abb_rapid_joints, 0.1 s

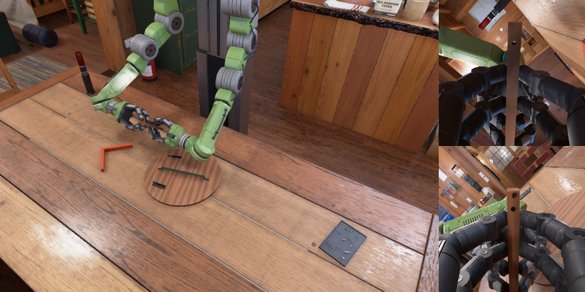R joints 9 -12 64 13 128 -121 59, 463 -8 931, 2 100 1, 73 -1 -68, 5, tips 18 -9 146, 18 12 146, -18 12 146, -18 -9 146. L joints 10 -13 45 33 128 -123 -118, 419 6 883, -1 -100 0, 71 0 -70, 5, tips 18 11 146, 18 -10 146, -18 -11 146, -18 10 146. Torso joints 746. Base. Camera 1112 807 1710, -61 -42 -68, -56 83 0
T_ROB_R: MoveAbsJ [9.2,-11.6,63.6,13.0,128.1,-120.7,59.4], vmax, fine, tool0;
T_ROB_R: g_MoveTo 4.9;
T_ROB_R: Set_thumb [18.4,-8.5,146.4];
T_ROB_R: Set_index [18.4,12.4,146.0];
T_ROB_R: Set_middle [-18.4,11.7,145.9];
T_ROB_R: Set_ring [-18.4,-9.2,145.9];
T_ROB_L: MoveAbsJ [9.7,-13.3,45.4,33.4,127.8,-123.0,-117.5], vmax, fine, tool0;
T_ROB_L: g_MoveTo 5.0;
T_ROB_L: Set_thumb [18.2,11.0,145.7];
T_ROB_L: Set_index [18.4,-10.0,146.4];
T_ROB_L: Set_middle [-18.4,-10.5,146.3];
T_ROB_L: Set_ring [-18.4,10.5,146.3];
Set_torso [745.6];
Set_base [0.0,0.0,0.0];

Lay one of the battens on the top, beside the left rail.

T_ROB_R: MoveAbsJ [9.2,-11.6,63.7,13.0,128.1,-120.7,59.5], vmax, fine, tool0;
T_ROB_R: g_MoveTo 0.0;
T_ROB_R: Set_thumb [18.4,-5.5,145.4];
T_ROB_R: Set_index [18.4,8.3,145.0];
T_ROB_R: Set_middle [-18.4,7.7,144.9];
T_ROB_R: Set_ring [-18.4,-5.2,144.9];
T_ROB_L: MoveAbsJ [9.7,-13.4,45.4,33.4,127.8,-123.0,-117.6], vmax, fine, tool0;
T_ROB_L: g_MoveTo 0.0;
T_ROB_L: Set_thumb [18.2,-4.8,137.7];
T_ROB_L: Set_index [18.4,15.8,132.1];
T_ROB_L: Set_middle [-18.4,15.1,132.7];
T_ROB_L: Set_ring [-18.4,-14.5,132.3];
Set_base [0.0,-0.1,0.0];
